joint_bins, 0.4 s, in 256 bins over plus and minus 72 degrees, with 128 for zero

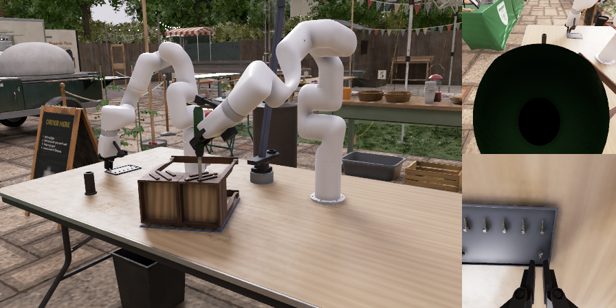R joints -82 9 20 146 -28 18 -125, 263 -697 39, 0 -19 -98, 100 -3 0, 11. L joints 2 0 2 119 57 67 70, 526 127 287, 3 -77 -63, -100 -4 0, 29. Camera 1466 958 544, -77 -59 -23, -60 80 -3

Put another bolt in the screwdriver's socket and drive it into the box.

129 130 126 128 124 127 131 32 128 128 128 128 128 128 128 0
